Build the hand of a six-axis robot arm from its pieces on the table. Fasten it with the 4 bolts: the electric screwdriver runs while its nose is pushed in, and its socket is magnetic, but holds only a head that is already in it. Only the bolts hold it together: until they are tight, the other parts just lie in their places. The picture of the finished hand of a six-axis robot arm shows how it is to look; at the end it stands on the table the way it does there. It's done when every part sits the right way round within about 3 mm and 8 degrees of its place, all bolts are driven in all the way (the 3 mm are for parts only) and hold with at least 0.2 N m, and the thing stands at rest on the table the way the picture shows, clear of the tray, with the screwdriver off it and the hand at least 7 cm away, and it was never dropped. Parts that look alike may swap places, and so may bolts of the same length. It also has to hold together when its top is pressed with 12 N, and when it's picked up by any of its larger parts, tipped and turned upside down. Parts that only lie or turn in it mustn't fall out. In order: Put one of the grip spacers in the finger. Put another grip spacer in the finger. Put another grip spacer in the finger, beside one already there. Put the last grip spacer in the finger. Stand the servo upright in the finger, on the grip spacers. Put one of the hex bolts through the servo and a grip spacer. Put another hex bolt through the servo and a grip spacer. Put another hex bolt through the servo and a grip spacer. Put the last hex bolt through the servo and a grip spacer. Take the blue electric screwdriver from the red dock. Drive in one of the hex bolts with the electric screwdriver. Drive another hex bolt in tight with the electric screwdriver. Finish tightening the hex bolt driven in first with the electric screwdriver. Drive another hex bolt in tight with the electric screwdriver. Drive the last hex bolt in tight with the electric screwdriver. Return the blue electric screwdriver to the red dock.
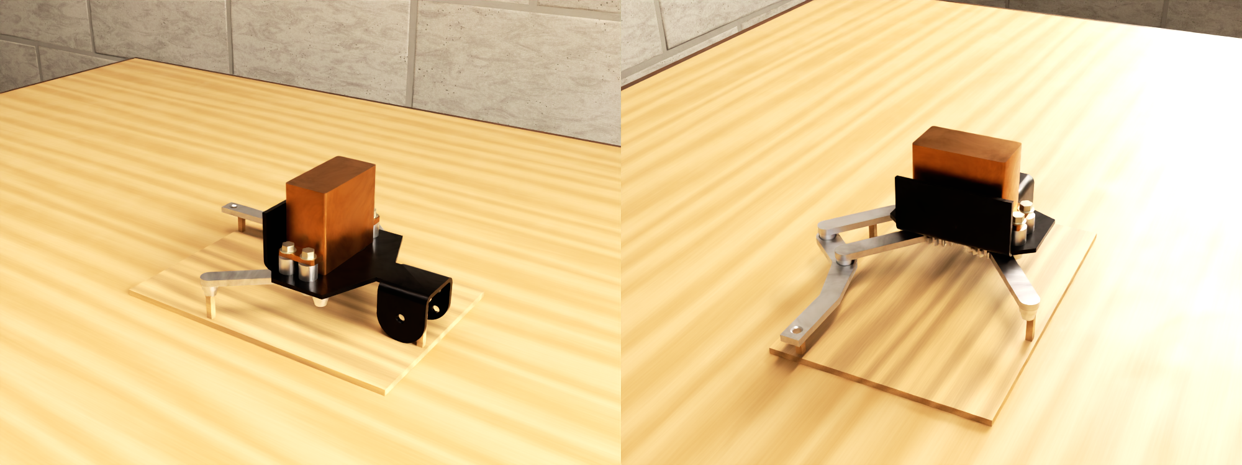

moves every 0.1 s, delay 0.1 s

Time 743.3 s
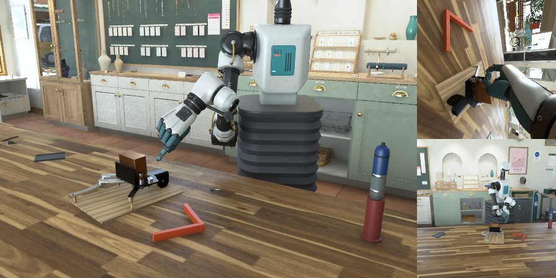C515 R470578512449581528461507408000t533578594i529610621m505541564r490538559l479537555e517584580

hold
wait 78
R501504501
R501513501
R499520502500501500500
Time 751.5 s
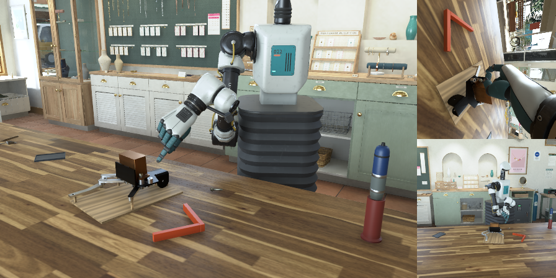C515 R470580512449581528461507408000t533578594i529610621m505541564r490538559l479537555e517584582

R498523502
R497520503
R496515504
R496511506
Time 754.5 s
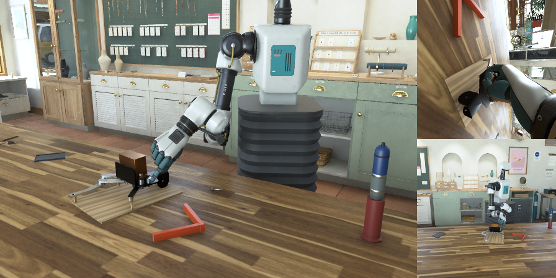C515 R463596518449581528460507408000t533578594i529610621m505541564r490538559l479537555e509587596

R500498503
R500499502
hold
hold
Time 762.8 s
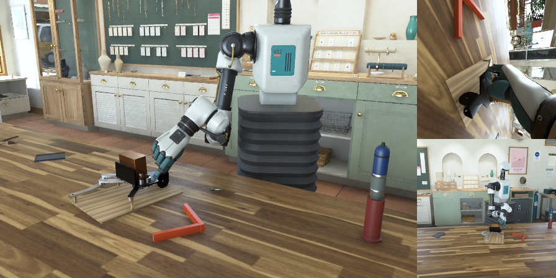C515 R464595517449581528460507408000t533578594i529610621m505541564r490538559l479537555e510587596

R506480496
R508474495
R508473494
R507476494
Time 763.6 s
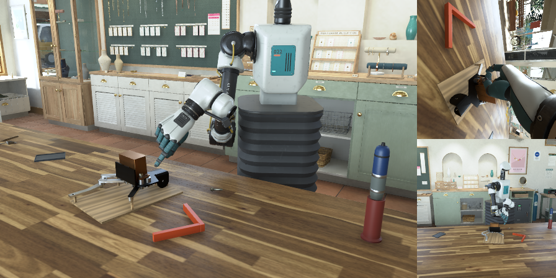C515 R468582514449581528460507408000t533578594i529610621m505541564r490538559l479537555e514585585

hold
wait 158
R501505501
R500514502500500501500
R498518504
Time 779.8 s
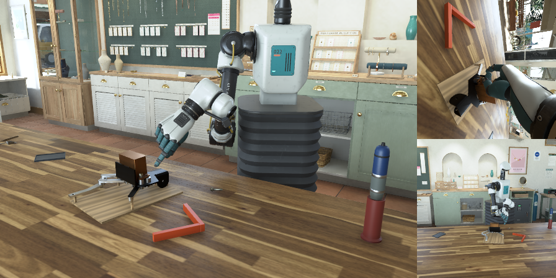C515 R468584514449581528460507408000t533578594i529610621m505541564r490538559l479537555e515586586

R497516506
R496513506
R496511506
R496511506
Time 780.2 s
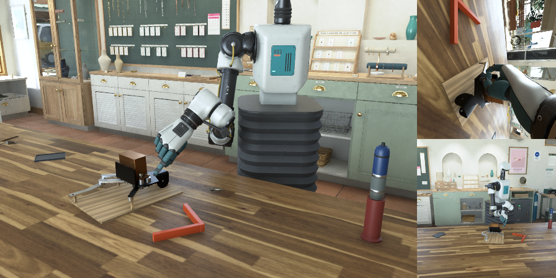C515 R466591516449581528460507408000t533578594i529610621m505541564r490538559l479537555e513587592

R496510505
R496507504
R496504504
hold
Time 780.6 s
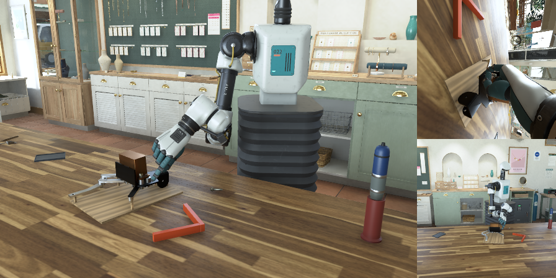C515 R464595518449581528460507409000t533578594i529610621m505541564r490538559l479537555e510587596

hold
hold
R501499501
hold
hold
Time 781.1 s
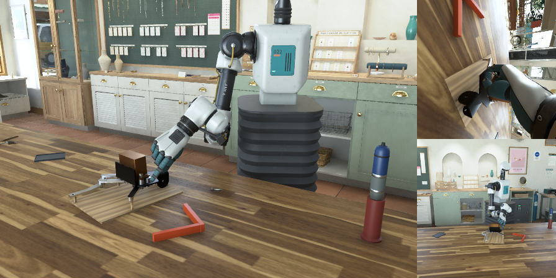C515 R464596518449581528460507409000t533578594i529610621m505541564r490538559l479537555e510587597

R501498500
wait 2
R500498502
hold
R499498502
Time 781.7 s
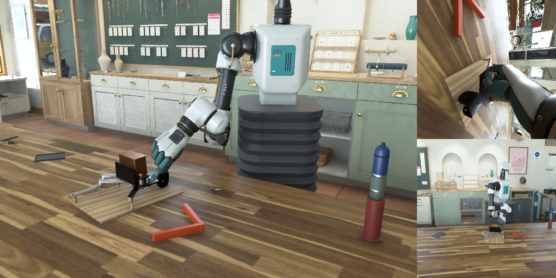C515 R463596518449581528460507408000t533578594i529610621m505541564r490538559l479537555e509587597

R500499502
R500499502
R500499502
R499498501
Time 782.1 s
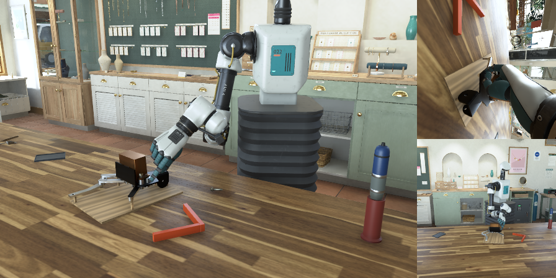C515 R463596519449581528460507408000t533578594i529610621m505541564r490538559l479537555e508587598

R499498501
hold
hold
hold
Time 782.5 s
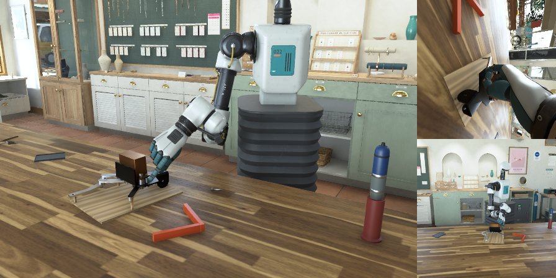C515 R462596519449581528460507408000t533578594i529610621m505541564r490538559l479537555e508587598

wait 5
R502498500
R504498498
R506497497
R506494496
R506488495
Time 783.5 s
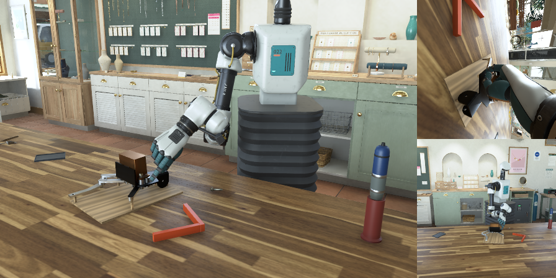C515 R464595518449581528460507408000t533578594i529610621m505541564r490538559l479537555e510587596

R507481495
R508477494
R508476494
R507477494
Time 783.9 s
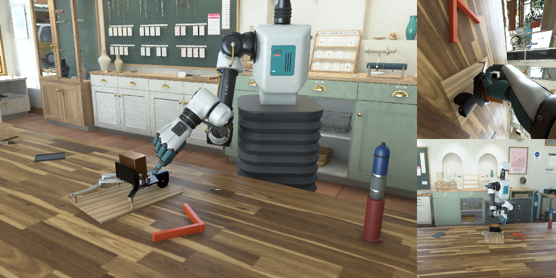C515 R467587515449581528460507408000t533578594i529610621m505541564r490538559l479537555e513586589

R506481496
R505487498
hold
R501496500
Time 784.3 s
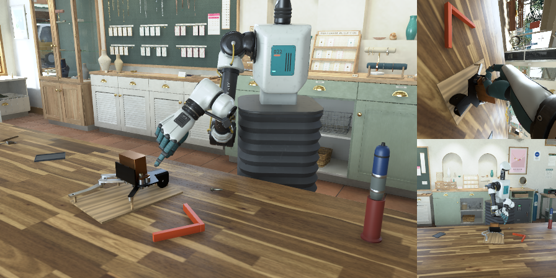C515 R468582514449581528460507408000t533578594i529610621m505541564r490538559l479537555e515585584

hold
hold
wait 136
Rt499495507i498500501
Rt497476522i494499502m500500502r500500501
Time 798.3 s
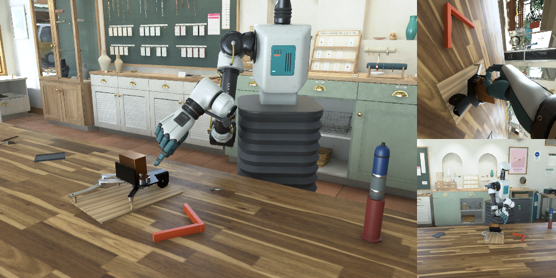C515 R468581514449581528460507409000t533577595i529610621m505541564r490538559l479537555e515585584

Rt491442532i491497502m501501505r500501504l500501501
Rt488430525i491496502m501502508r500501505l500501503
Rt486435509i492496501m501501506r500501505l500501504
Rt489458497m500502505r500502504l500501504
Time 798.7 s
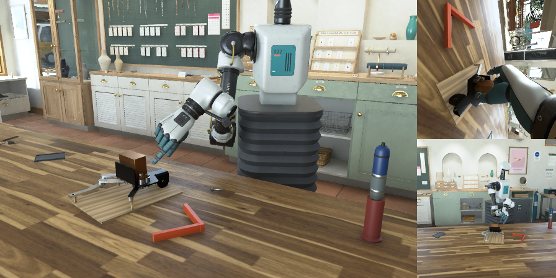C515 R468581514449581528460507408050t522509628i518607624m506542572r490539563l479538557e515585584

Ri497499500r500501503
hold
Rt499497499
hold
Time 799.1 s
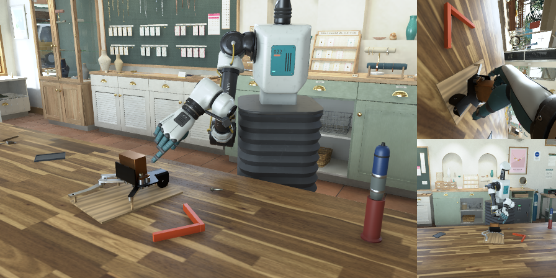C515 R468581514449581528460507409072t515488623i515606623m506543574r490540566l478539560e515585584

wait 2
Rt500502500i500496501
R504500502500498498500t500511501i500482499
R508502503499496495500t500512501i500483498
R513505503499493492500t500513499i500485493
R516507503498491490500t500512493i501487484
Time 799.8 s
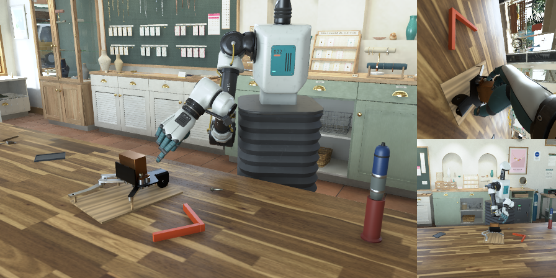C515 R471583514453584525466509406050t515500624i515587621m506543574r490540566l478539560e514585586

R518509504498489488500t500513485i501489486
R519510504498488487500t500511484i501490490
R519511505498488486500t501511489i501491498
R519511506498488486500t501512495i501488500
